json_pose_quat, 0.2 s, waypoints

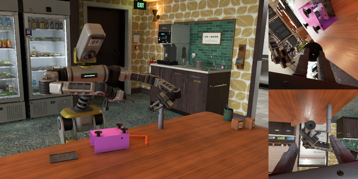R 475 88 1055, -14 87 -46, -93 -28 -24, 66. L 454 290 983, 3 -93 -36, 72 27 -63, 18. Base. Camera 1692 -629 1411, -83 52 -20, 53 85 2
{"right": {"position": [0.475, 0.088, 1.055], "rotation": [0.387, -0.721, 0.460, 0.343], "gripper": 0.066}, "left": {"position": [0.454, 0.290, 0.983], "rotation": [0.234, 0.318, 0.762, -0.513], "gripper": 0.018}, "base": [0.000, 0.000, 0.000]}

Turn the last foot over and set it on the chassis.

{"right": {"rotation": [0.388, -0.721, 0.461, 0.344]}, "left": {"position": [0.459, 0.248, 1.001], "rotation": [0.271, 0.302, 0.719, -0.564], "gripper": 0.010}}
